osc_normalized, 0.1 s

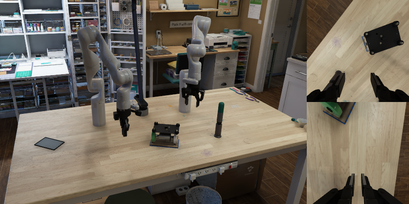R 503 -263 161, 1 -1 -100, 100 1 1, 15. L 467 161 258, 1 -1 -100, -75 -66 0, 58. Camera 1773 -578 891, -86 33 -39, 35 94 1

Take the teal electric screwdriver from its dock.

[0.000, 0.000, 0.000, 0.000, 0.000, 0.000, 0.65, 0.010, 0.127, 0.022, -0.004, -0.004, -0.127, -0.36]
